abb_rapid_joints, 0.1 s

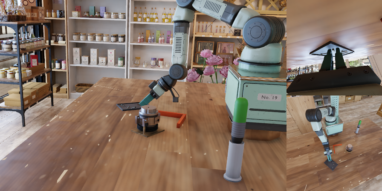R joints 40 65 11 122 -19 -46 -16, 457 -215 21, 69 -5 -72, 8 100 0, 12. Camera 312 1167 430, 10 -96 -26, -99 -11 3
MoveAbsJ [40.0,64.7,10.6,122.0,-19.3,-45.7,-16.0], vmax, fine, tool0;
g_MoveTo 12.4;

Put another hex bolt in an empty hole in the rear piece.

MoveAbsJ [40.0,64.9,10.6,121.9,-19.3,-45.8,-16.0], vmax, fine, tool0;
g_MoveTo 8.4;
